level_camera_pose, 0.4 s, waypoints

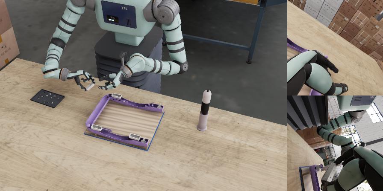R -268 1038 1314, 65 66 -37, 76 -58 29, 28, tips 12 12 105, 13 67 105, 6 38 55. L -196 971 1242, -97 26 3, -3 -25 97, 18, tips 13 -18 105, 13 -60 106, 5 -36 63. Base. Camera 1132, 0 64 77, 100 -1 0
R433760579565566463576442529028t500500500i500500500m500500500 L451743561403526503497475597018t500500500i500500500m500500500 B500500500

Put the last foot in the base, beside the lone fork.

R435754572572557460565425509013t500506499i500494499 Lm500500499
